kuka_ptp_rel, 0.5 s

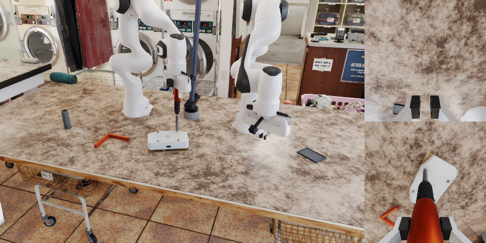R joints 29 -12 26 141 6 50 -89, 318 16 270, 1 -1 -100, 64 77 0, 34. L joints 14 -4 -26 144 -2 40 -36, 509 458 202, 0 0 -100, -43 -90 0, 12. Camera 1658 477 808, -85 -28 -44, -31 95 0

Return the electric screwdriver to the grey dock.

R: PTP_REL {A1 -1.53, A2 -3.98, A3 -3.29, A4 -1.84, A5 0.95, A6 6.13, A7 -1.64}
R: GRIP(0.6)
